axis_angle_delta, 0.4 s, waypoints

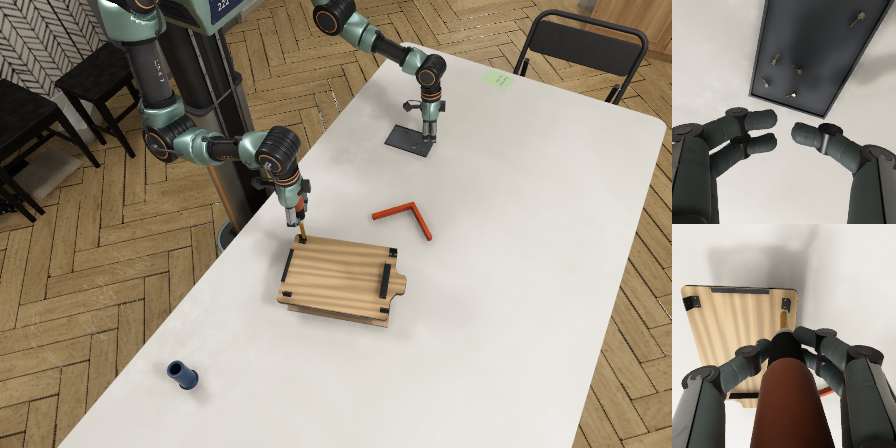R 400 -270 229, 0 7 -100, -42 91 6, 18, tips 0 -18 145, 12 16 146, -12 18 146. L 517 282 52, 15 -4 -99, -30 95 -8, 11, tips 0 15 130, 12 -14 131, -12 -13 131. Base. Camera 828 -720 1088, -32 45 -83, 86 52 -5

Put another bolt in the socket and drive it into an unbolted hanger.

right position: -0.3 0.1 -1.2; rotation: 0.60 -0.55 -0.58 0.8; gripper: 0.4; thumb: 0.0 3.1 -1.6; index: 0.0 -2.4 -1.2; middle: 0.0 -2.7 -1.3
left position: 0.0 0.0 0.0; rotation: -0.15 0.12 0.98 0.2; gripper: 1.2; thumb: 0.0 0.0 0.0; index: 0.0 -0.1 0.1; middle: 0.0 0.0 0.0
base: 0.0 0.0 0.0
